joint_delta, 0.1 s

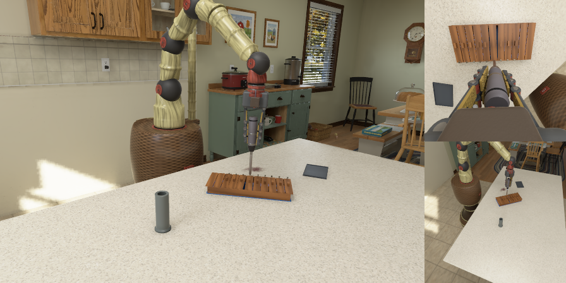R joints -2 10 30 89 0 53 52, 586 18 185, -3 0 -100, -78 -63 2, 32. Torso joints 154. Base. Camera 1313 -823 474, -72 63 -27, 66 76 2

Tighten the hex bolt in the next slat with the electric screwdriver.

R500500500500500499500468
